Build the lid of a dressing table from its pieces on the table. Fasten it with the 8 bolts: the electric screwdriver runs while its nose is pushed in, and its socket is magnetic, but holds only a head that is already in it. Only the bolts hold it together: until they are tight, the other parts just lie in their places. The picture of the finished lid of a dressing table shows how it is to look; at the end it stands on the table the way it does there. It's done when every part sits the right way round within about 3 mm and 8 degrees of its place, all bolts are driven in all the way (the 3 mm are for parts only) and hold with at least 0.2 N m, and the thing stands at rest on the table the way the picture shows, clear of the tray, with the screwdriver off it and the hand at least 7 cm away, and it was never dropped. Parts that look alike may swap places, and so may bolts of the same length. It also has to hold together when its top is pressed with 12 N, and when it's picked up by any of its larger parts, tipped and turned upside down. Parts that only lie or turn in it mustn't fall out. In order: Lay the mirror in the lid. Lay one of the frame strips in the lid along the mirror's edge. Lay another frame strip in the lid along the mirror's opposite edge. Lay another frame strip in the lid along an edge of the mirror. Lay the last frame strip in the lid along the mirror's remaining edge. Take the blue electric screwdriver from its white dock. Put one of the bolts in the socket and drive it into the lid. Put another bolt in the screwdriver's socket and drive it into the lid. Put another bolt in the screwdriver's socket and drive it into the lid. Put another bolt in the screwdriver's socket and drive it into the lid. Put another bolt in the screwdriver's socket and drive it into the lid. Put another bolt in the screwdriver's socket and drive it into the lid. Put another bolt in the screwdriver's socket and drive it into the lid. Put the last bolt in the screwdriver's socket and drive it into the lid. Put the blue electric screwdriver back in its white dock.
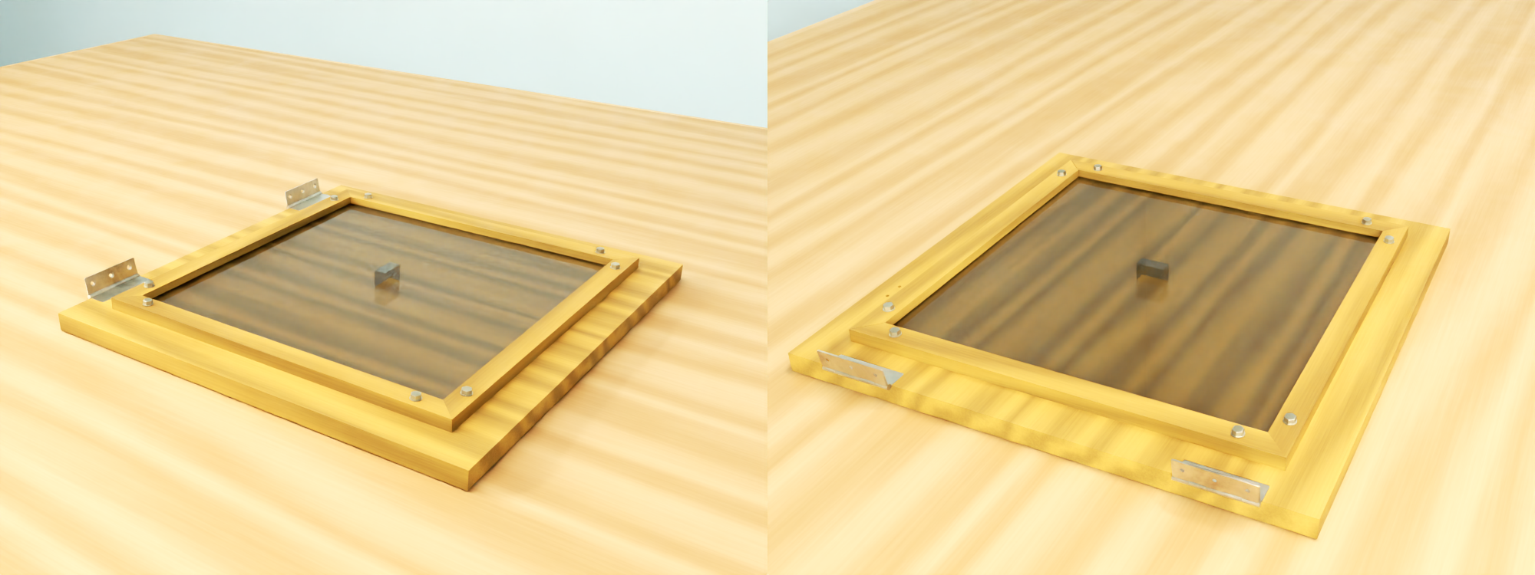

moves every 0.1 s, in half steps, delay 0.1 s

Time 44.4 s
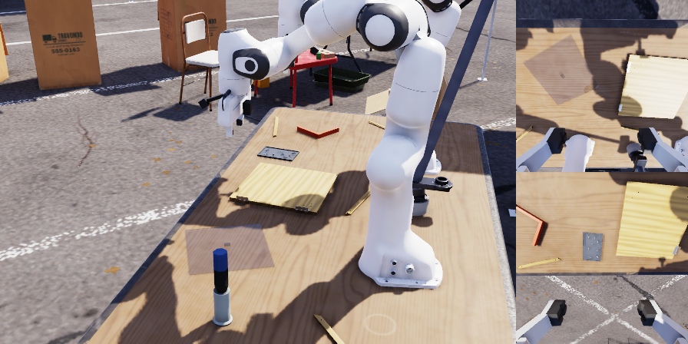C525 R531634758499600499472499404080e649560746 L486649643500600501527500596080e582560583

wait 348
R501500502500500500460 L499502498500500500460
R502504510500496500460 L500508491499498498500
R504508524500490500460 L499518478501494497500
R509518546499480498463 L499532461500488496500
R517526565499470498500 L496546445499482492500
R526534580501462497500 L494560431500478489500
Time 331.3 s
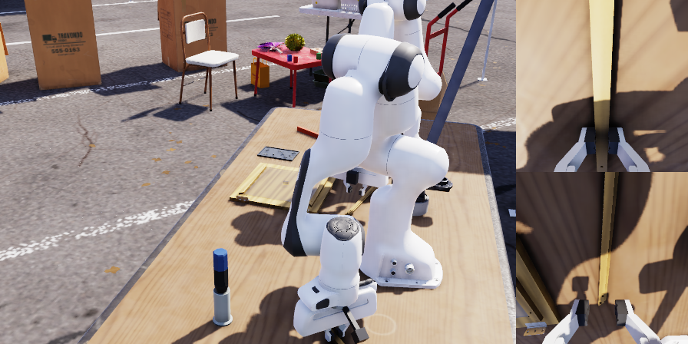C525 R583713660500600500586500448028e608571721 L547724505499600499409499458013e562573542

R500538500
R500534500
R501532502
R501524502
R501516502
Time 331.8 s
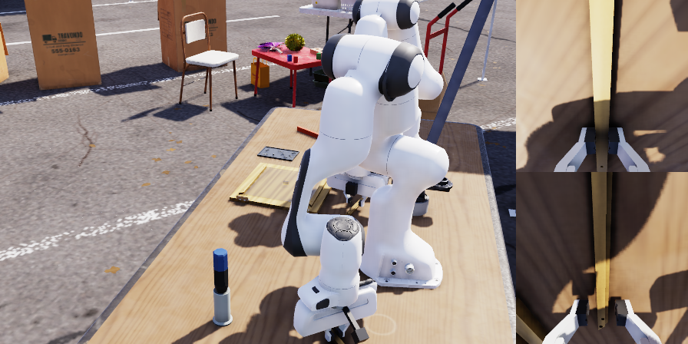C525 R583722661500600499584500446028e604577715 L547724505500600499409499458013e562573542

R500508500
hold
hold
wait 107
L500498500
L500488500
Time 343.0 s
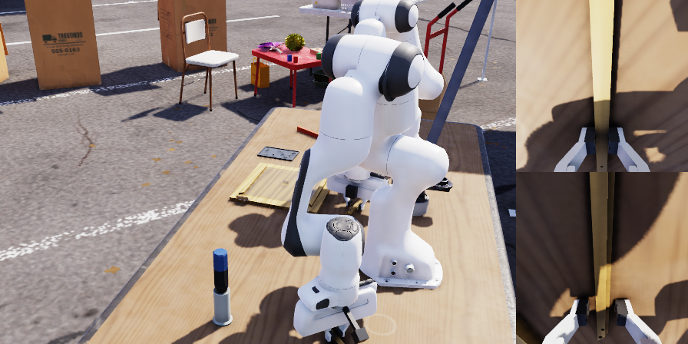C525 R583724661500600499584500446028e603577714 L547724505500600499409499458013e562573542

R500502500 L500474500
L496452500499504498500
L488436503499510498500
R499500498 L466430506500524500500
R501500497500500500483 L448434512502540499500
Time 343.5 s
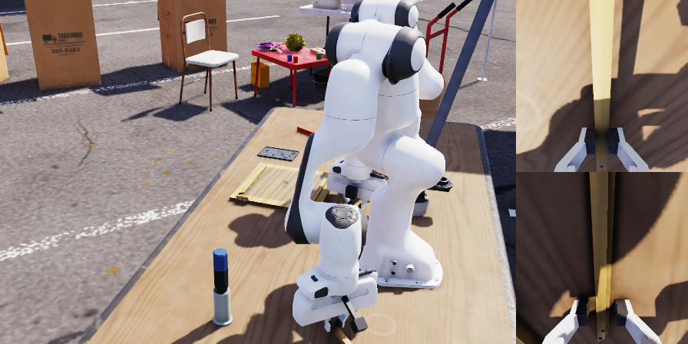C525 R583724661500600499584500446028e603578714 L545713505500600499407499463013e570565557

L432430510500554500500
R500500500 L425424509501560502500
L419422509501564502500
L416424508501564502500
L417424510500564500500e523494523
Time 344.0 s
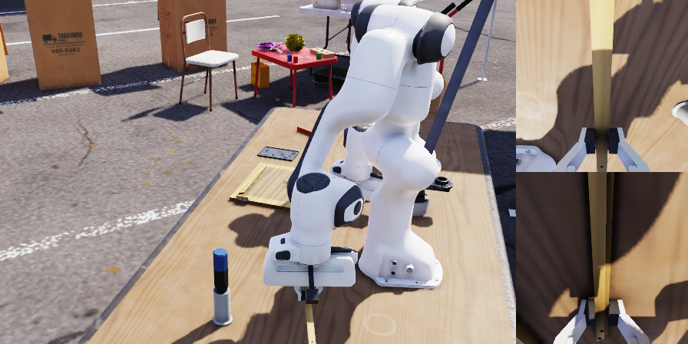C525 R583724660500600499584500446014e603578714 L526694508499600499401500514013e585560564

L417424514502564499500
L415424515500564500500
L417428514501564502500
L421434523501564502500
L429446537502564499500
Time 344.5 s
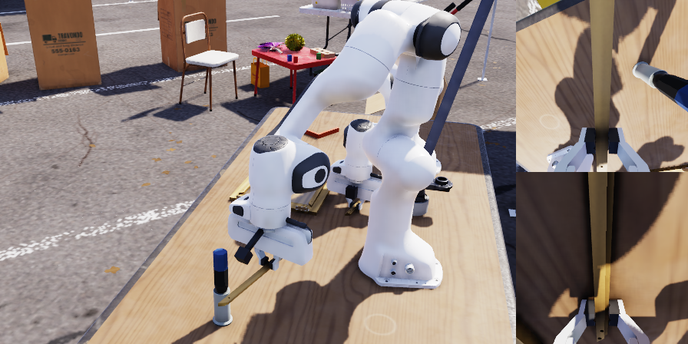C525 R583724660500600499584500446014e603578714 L505675511499600500426499567013e587560568

L442460558500564500500
L457476577500564500500
L469488594500562500500
L477496602500562500500
L478498605500564500500
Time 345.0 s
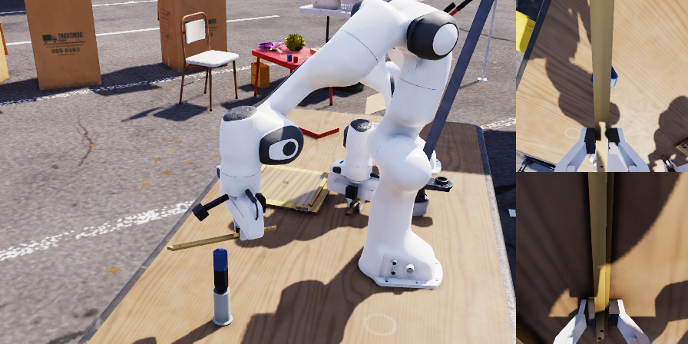C525 R583724660500600499584500446014e603578714 L492667530500600500476500597013e590560570

L476498606501564502500
L475496609502564499500
L478494610502562499500
L478498610502562499500
L476502606503562501500
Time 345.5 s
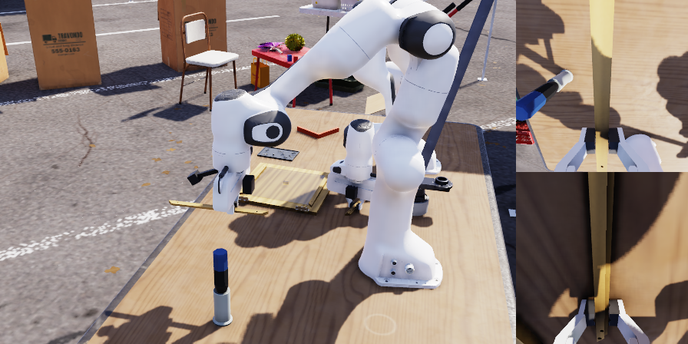C525 R583724660500600499584500446014e603578714 L486666559500600500534500594013e591560572

L476506606500564500500
L475504607500564500500
L475500609500564500500
L475496607503562501500
L476496606503562501500
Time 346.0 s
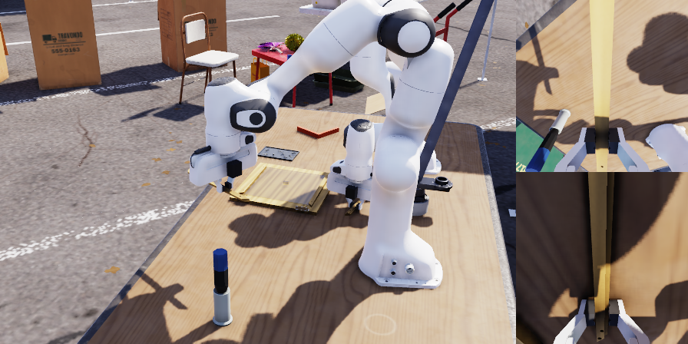C525 R583724660500600499584500446014e603578714 L480667587500600500581500559013e583560575

L477500604502562499500
L476504604500564500500
L474506605501564502500
L474506605501564502500
L474504605502562499500
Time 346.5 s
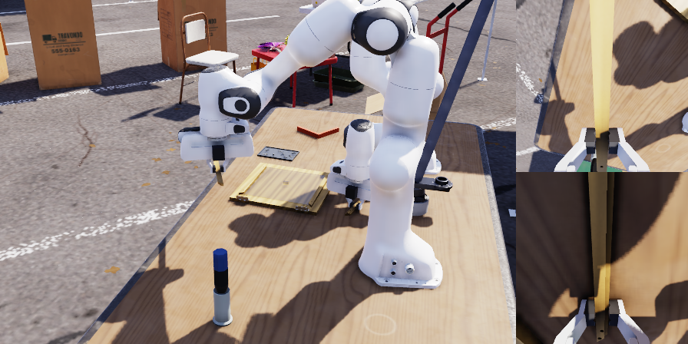C525 R583724660500600499584499446014e603578714 L473667614500600500600500504013e573561583

L476504606502562499500
L480504605501562502500
L491508600501564502500
L505512592501564502500
L522524582503564501500
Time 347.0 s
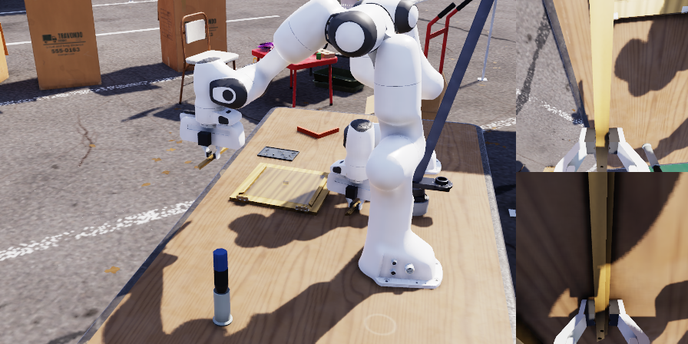C525 R583724660500600499584499446014e603578714 L469669641500600500585500448013e563566592

L540536572500564500500
L559552560500564500500
L571560554500564500500
L577566547502562499500
L577566547502562499500
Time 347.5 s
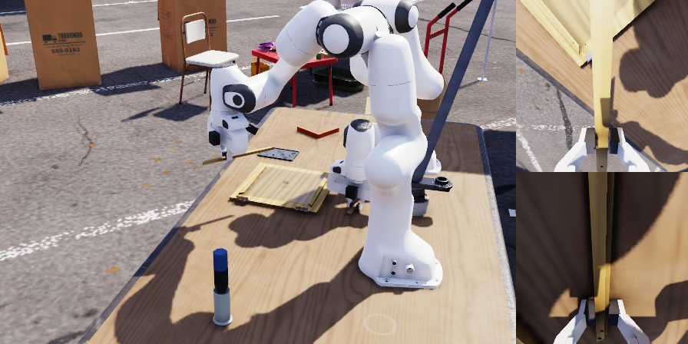C525 R583724660500600499584499446014e603578714 L482681659500600500541500409013e561567597

L577566547500562500500
L578568549500564500500
L573562547500560500500
L566554546500556500500
L553548536500544500500
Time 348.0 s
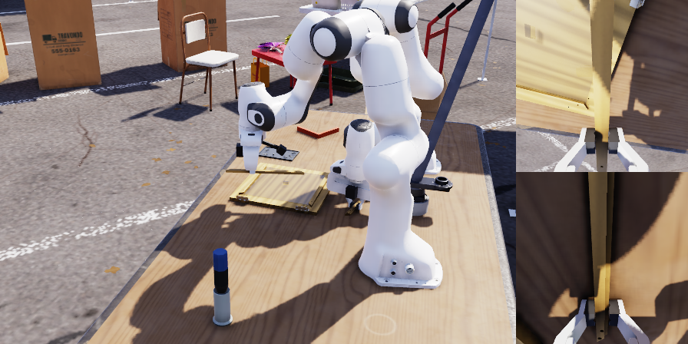C525 R583724660500600499584499446014e603578714 L502697671500600500485500401013e558571604

L538546523502530499500
L520538511502516499500
L509530507
L501516502
hold
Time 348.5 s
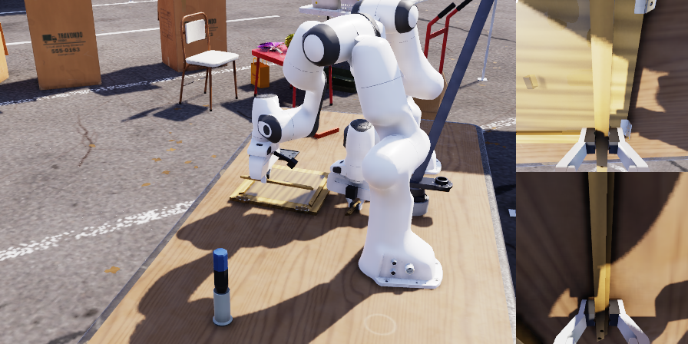C525 R583724660500600499584499446014e603578714 L509708676500600500466500406013e554575609

hold
hold
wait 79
L499504498
L498510494
L496520486
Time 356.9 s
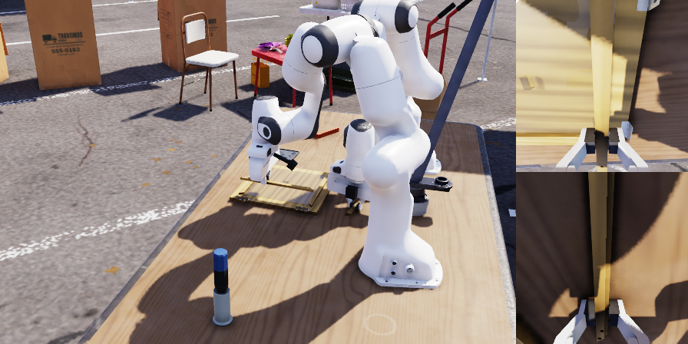C525 R583724660500600499584499446014e603578714 L509709675500600500466500406013e554575609

L493532479
L491538475
L493536479
L494528487500502500500
L497522493
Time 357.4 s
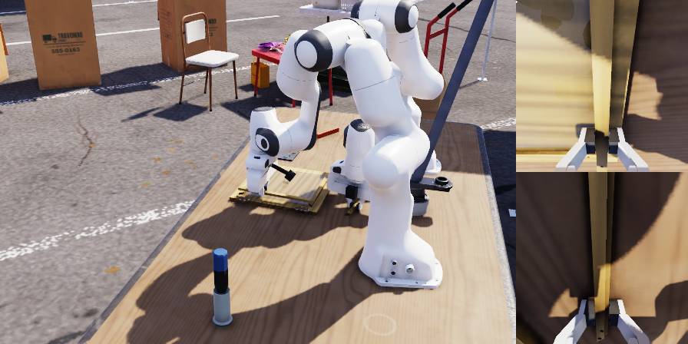C525 R583724660500600499584499446014e603578714 L507717670500600500465500406013e549579610

L498514496500500500500
L500510500
L503508501
hold
L500500500
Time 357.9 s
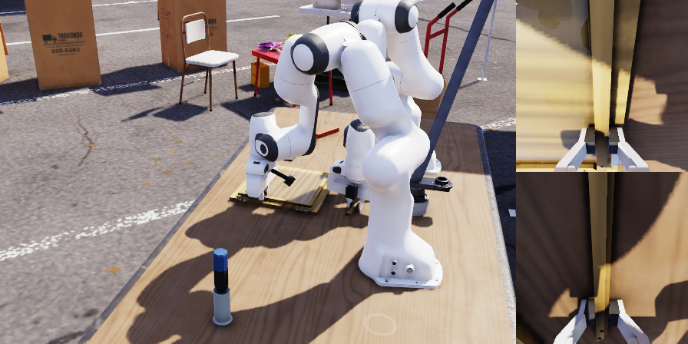C525 R583724660500600499584499446014e603578714 L507720670500600500465500406013e548580611

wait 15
L500502504
L501504506500500500514
L501502506500500500504
L501502502
L500504500
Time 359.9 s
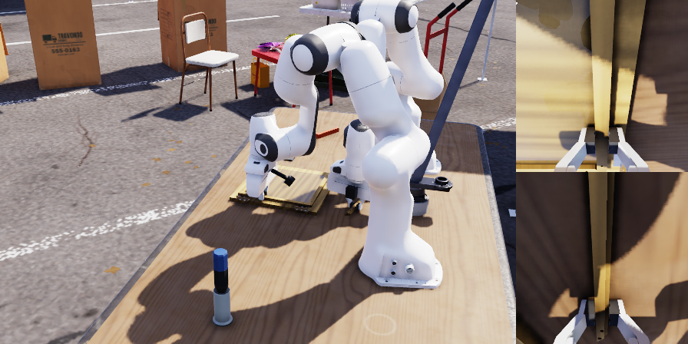C525 R583724660500600499584499446014e603578714 L507720671500600500465500406017e548581612

hold
L501502502
L500500504
L502500506
L502500504
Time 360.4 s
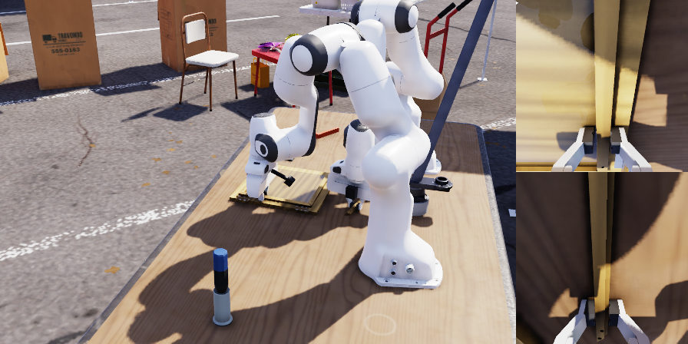C525 R583724660500600499584499446014e603578714 L507720672500600500465500406017e548581613

hold
L499502498
L498502496
L497500493
L497500493
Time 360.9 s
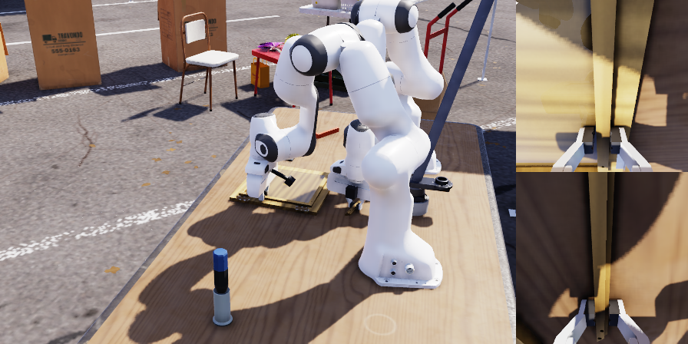C525 R583724660500600499584499446014e603578714 L507721672500600500465500406017e547581612

L498500494
hold
L501500497500500500506
L502500499
L503500501
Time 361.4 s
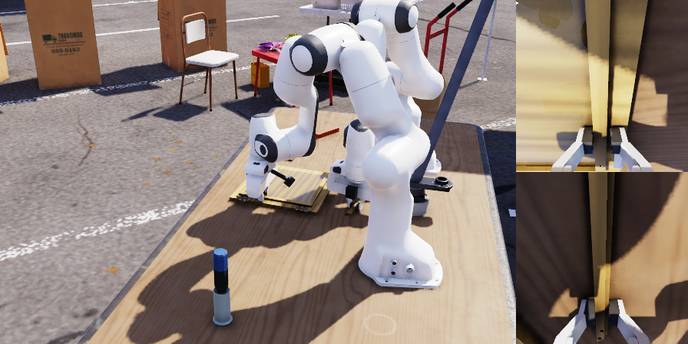C525 R583724660500600499584500446014e603578714 L507720671500600500465500406019e547581612

hold
hold
hold
hold
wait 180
L500494500
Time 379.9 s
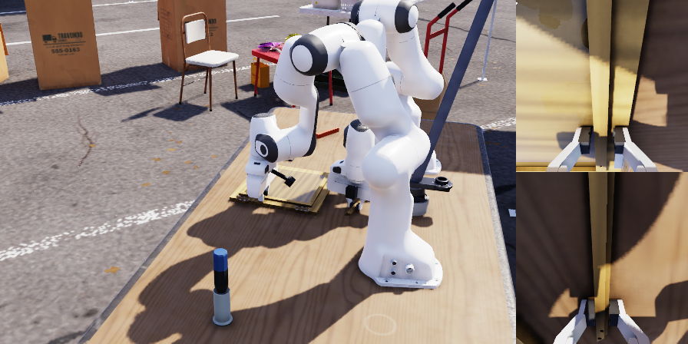C525 R583724660500600499584499446014e603578714 L507720671500600500465500406024e548581612

L500482500
L500464500500496500508
L503448501498490501500
L501442502498474501500
L499448498499452503500
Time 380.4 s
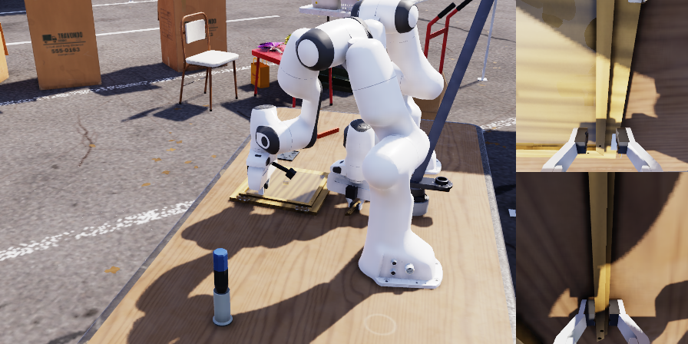C525 R583724660500600499584500446014e603578714 L507711671499600500474499403032e553575608

L498458496500436504500
L502462499500430504500
L502466499500428504500
L501468497498426505500
L501470497497426503500
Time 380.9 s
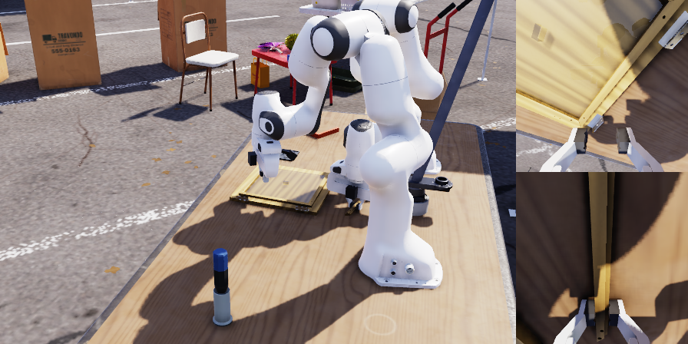C525 R583724660500600499584500446014e603578714 L507701671496600498537500407032e562570606

L501468497497426503500
R497496503 L501468497497426503500
R492486508 L501468497495428504500
R485470515 L501468497494428502500
R475452524 L503468497494426502500
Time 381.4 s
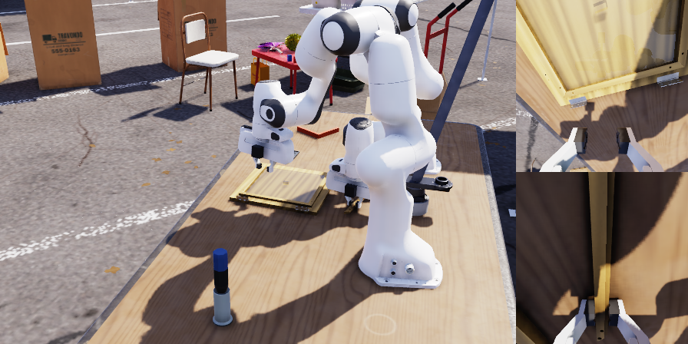C525 R581721662500600499585500447014e604576717 L508693670497600492587499451032e567567603

R466442528 L502468495492426501500
R464438527 L503468497489428500500
R465440526 L503470497486428497500
R466440523 L503468497485428496500
R470444531502506499500 L503470497482430493500
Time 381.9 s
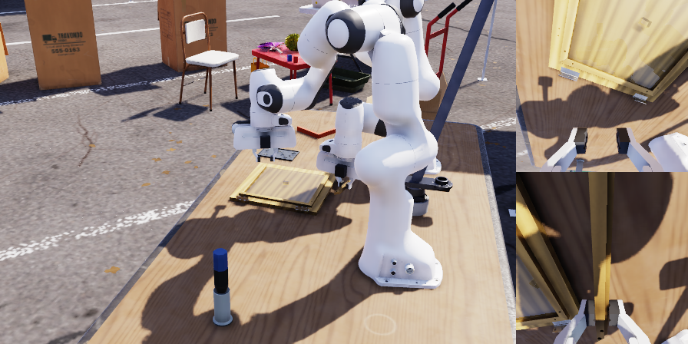C525 R573706669500600499585499447014e613567730 L509684669506598483598497517032e569566602

R472446541504516498500 L503472497478430490500e495508518
R478452551503532497500 L503472497479430487500
R491462559504548494500 L501470497479430483500
R499470564504558494500 L502468499480432478500
R501474567504560494500 L506468499480434474500
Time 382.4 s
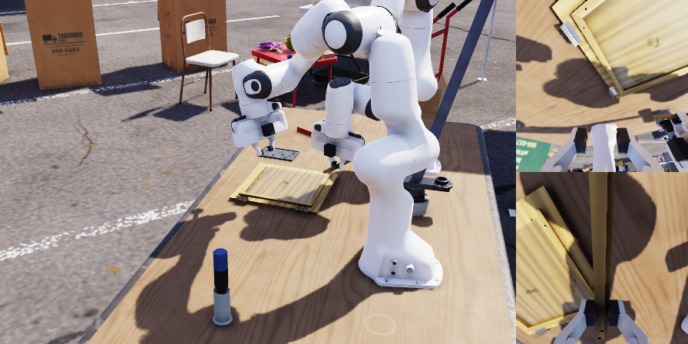C525 R568694682503600500563498422014e628561737 L510676668532592477567495574032e566569606

R502474569504560494500 L506468499485434470500
R502474569505560491500 L503470501487434466500
R498476566505562491500 L502472499490436463500
R495478563504562489500 L503472501493436459500
R488480558501560487500 L502472499497436458500
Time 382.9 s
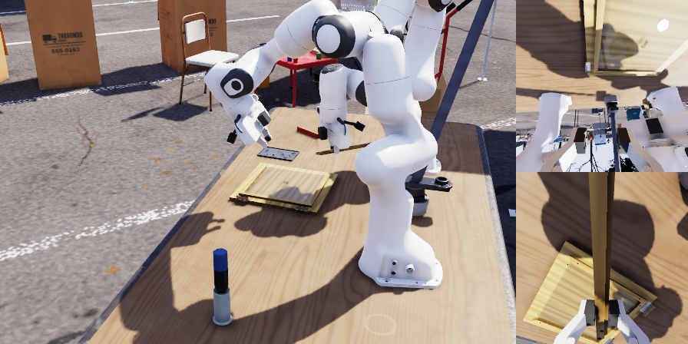C525 R568688700510599498512497401014e641560742 L511668668566575498512493599032e559571606

R478480551499558483500 L501472502501436458500
R470484546498556479500 L501470502508436459500
R466488541494556476500 L500470500513436459500
R459492537491554474500 L498470501516436462500
R453494531488552472500 L496472502522436464500
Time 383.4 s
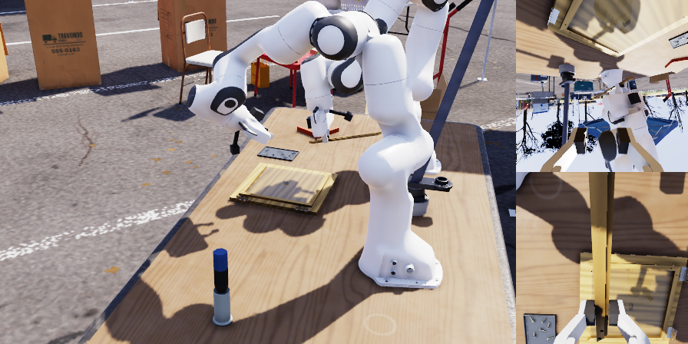C525 R560684712525596485461495408014e636560744 L511660669577547544453493588032e558569599

R449494522482552473500 L496470502527434467500
R449494513478550475500 L494470501528434470500
R448492505472548475500 L494470502529436472500
R446490497466546478500 L496472502530438474500
R447488488462544482500 L501476506525446478500
